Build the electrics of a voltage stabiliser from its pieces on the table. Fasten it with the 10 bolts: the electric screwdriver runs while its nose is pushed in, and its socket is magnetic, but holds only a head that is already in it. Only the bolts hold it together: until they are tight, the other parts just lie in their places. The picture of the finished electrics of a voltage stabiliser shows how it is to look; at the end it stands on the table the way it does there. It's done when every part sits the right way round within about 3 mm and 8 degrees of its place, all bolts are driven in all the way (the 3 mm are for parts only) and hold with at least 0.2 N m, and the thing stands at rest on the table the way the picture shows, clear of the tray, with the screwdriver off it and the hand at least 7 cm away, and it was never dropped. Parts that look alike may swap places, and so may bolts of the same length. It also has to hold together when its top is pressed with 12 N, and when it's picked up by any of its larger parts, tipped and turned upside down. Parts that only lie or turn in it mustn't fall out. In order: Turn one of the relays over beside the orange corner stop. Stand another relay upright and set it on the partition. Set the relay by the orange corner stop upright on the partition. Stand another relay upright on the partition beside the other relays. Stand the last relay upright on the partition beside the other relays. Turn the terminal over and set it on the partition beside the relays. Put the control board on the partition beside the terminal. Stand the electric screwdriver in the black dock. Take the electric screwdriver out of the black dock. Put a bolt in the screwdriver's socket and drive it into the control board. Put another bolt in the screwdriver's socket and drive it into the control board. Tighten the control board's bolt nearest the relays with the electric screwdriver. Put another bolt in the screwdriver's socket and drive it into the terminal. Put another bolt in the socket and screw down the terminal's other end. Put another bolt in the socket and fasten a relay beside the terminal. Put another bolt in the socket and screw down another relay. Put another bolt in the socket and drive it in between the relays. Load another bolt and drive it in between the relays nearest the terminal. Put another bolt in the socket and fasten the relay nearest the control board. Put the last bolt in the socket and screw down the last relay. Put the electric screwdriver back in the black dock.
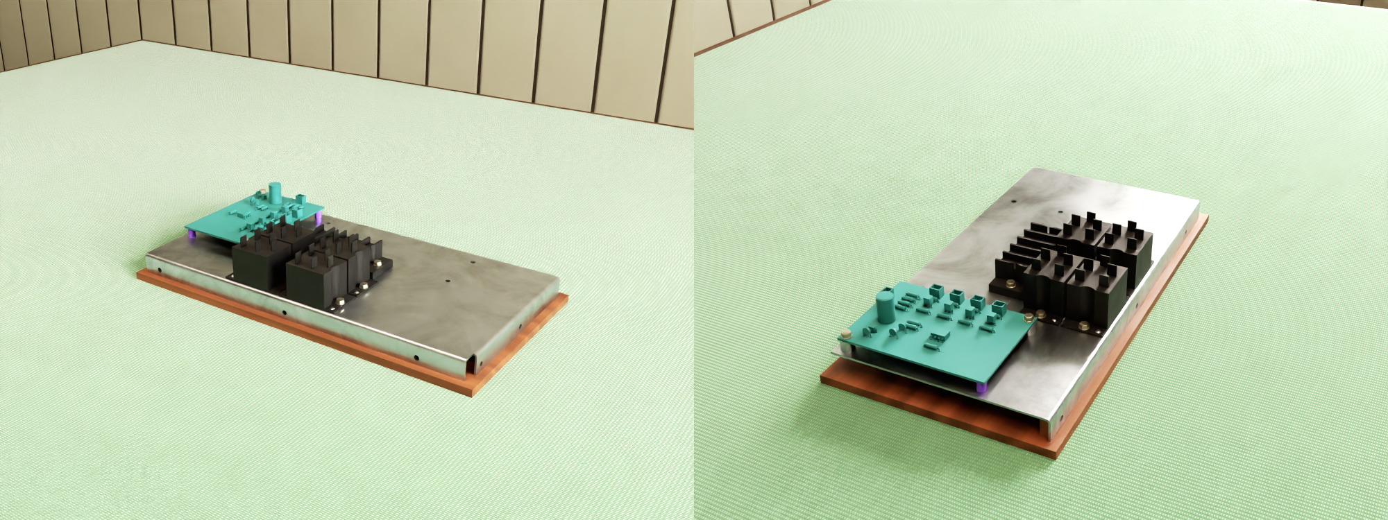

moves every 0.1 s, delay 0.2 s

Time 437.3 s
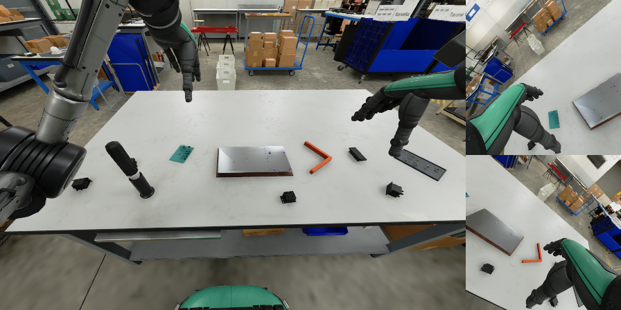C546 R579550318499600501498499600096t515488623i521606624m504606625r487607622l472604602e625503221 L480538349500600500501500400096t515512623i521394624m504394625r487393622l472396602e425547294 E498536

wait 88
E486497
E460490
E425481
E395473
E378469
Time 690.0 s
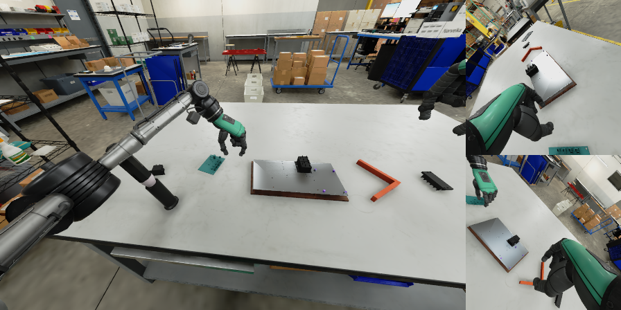C540 R596534315499600500486500599024t515520624i515574625m507544574r490540566l479540559e630527223 L503584358500600499401500513022t515479624i515427626m506457574r490460566l478460560e434552298 E506525

B500510500
B500510500
B500510500
B500509500
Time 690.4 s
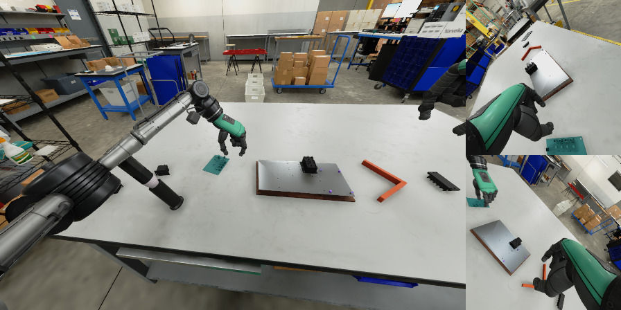C540 R596534315499600500486500599024t515520624i515574625m507544574r490540566l479540559e630527223 L503584358500600499401500513022t515479624i515427626m506457574r490460566l478460560e434552298 E506525

B500508500
B501507500
B501506500
B500505500
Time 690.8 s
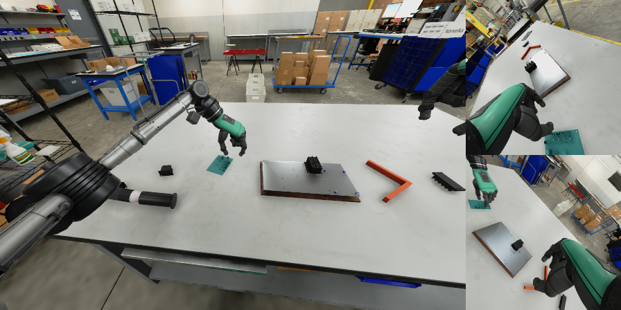C540 R596534315499600500486500599024t515520624i515574625m507544574r490540566l479540559e630527223 L503584358500600499401500513022t515479624i515427626m506457574r490460566l478460560e434553298 E506525

B499504500
B500503500
hold
B500506500
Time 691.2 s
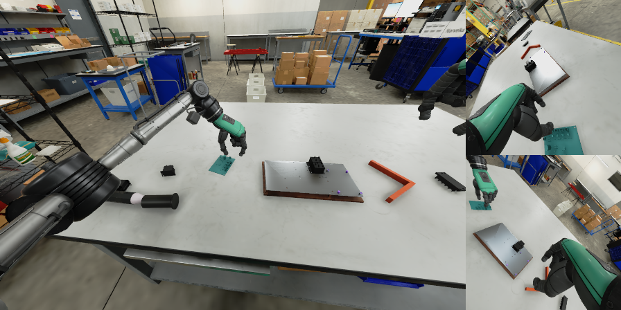C540 R596534315499600500486500599024t515520624i515574625m507544574r490540566l479540559e630527223 L503584357500600499401500513022t515479624i515427626m506457574r490460566l478460560e433553298 E506525

B500517500
B500531500
B500544500
B500554501
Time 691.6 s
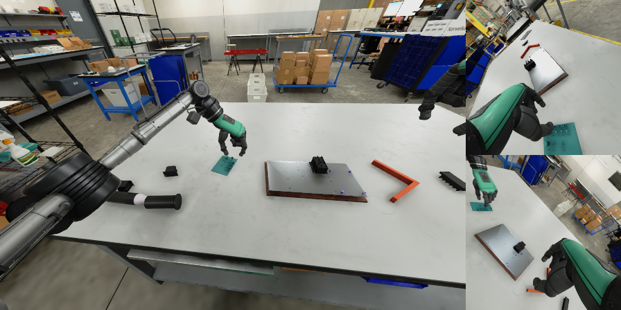C540 R596535315499600500486499599024t515520624i515574625m507544574r490540566l479540559e630527223 L502584358499600499401499513022t515479624i515427626m506457574r490460566l478460560e433553298 E506525

B500560500
B500562500
B500561500
B501557501
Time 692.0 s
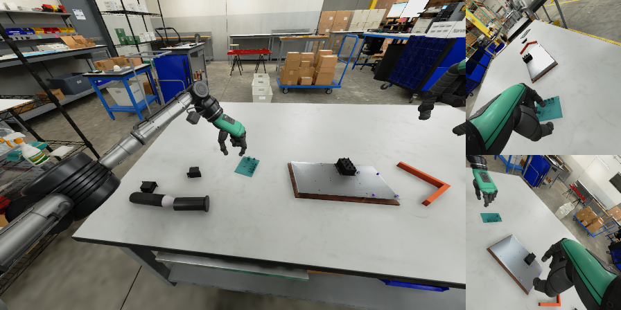C540 R596534315499600500486500599024t515520624i515574625m507544574r490540566l479540559e630527223 L503584358499600499401500513022t515479624i515427626m506457574r490460566l478460560e433552298 E506525

B501549500
B500537500
B500523500
hold
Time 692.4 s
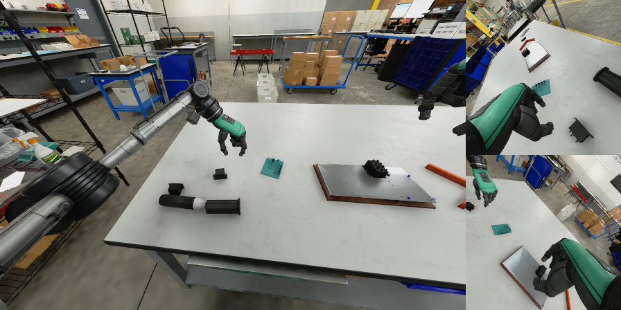C540 R596534315500600500486500599024t515520624i515574625m507544574r490540566l479540559e633527223 L503584357500600499401500513022t515479624i515427626m506457574r490460566l478460560e436552297 E506525

hold
hold
hold
hold
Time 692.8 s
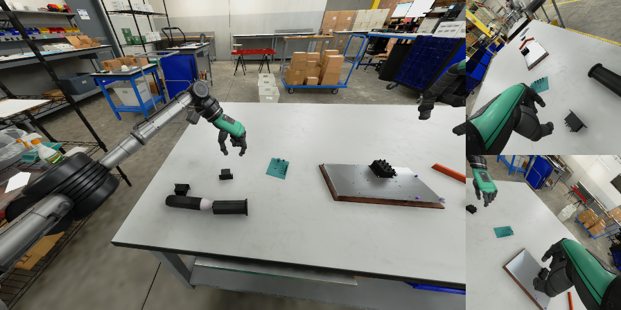C540 R596534315499600500486500599024t515520624i515574625m507544574r490540566l479540559e629527223 L502584357499600499401500513022t515479624i515427626m506457574r490460566l478460560e433553298 E506525

hold
hold
hold
hold
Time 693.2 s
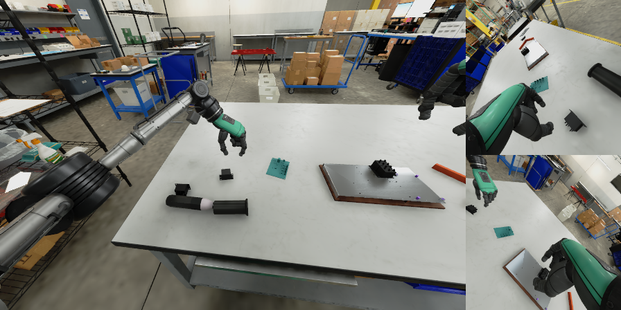C540 R596534315499600500486500599024t515520624i515574625m507544574r490540566l479540559e630527223 L503584358500600499401500513022t515479624i515427626m506457574r490460566l478460560e433552298 E506525

hold
hold
hold
hold
hold
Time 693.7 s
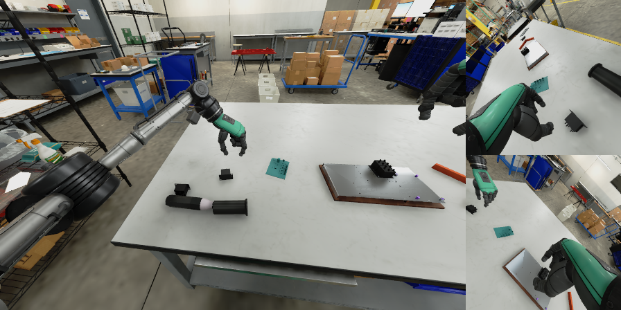C540 R596534315499600500486500599024t515520624i515574625m507544574r490540566l479540559e630527223 L503584358500600499401500513022t515479624i515427626m506457574r490460566l478460560e433553298 E506525

L498500499498499500500t500504500i500496500
L495500499492497501500t500505500
L492500499487495501500
L491500499485494500500
L491500500485493500500
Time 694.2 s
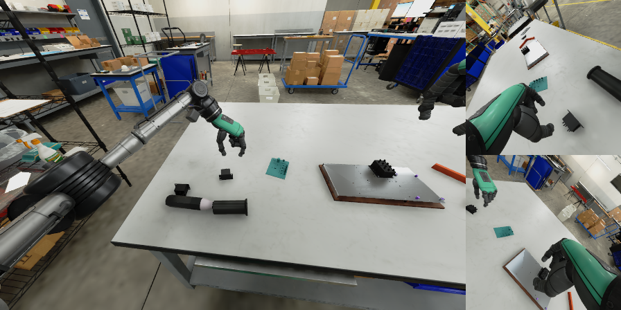C540 R596534315499600500486500599024t515520624i515574625m507544574r490540566l479540559e630527223 L501584357499600492400500510027t515482624i515424626m506457574r490460566l478460560e434552298 E506525

L492501499485493500500
L492502499485494500500
L491503499485494500500
L492505499485494500500
